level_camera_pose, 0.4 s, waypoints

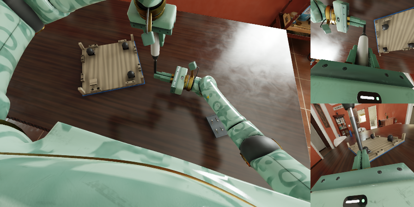R 8 471 365, -96 0 29, 29 0 96, 3. L 1 300 371, 9 95 30, -96 -1 29, 30. Base. Camera 1321, 0 90 44, 100 0 0
R502618341404500529529500596003 L500575343509595530404499529030 B500500500

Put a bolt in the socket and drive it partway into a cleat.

R502618341404500529529500596005 L500577343509595530404500528000 B500499500
